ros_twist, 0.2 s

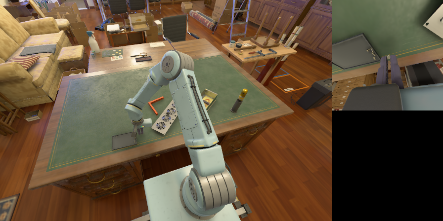R 469 182 812, -19 2 -98, -15 -99 0, 6. Base. Camera 14 161 1523, 62 -20 -76, -30 -95 0

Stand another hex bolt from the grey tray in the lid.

twist: {linear: {x: 0.026, y: -0.199, z: 0.027}, angular: {x: 0.00, y: -0.85, z: 0.86}}
gripper: {position: 0.000}
cmd_vel: {linear: {x: 0.000, y: 0.000}, angular: {z: 0.00}}
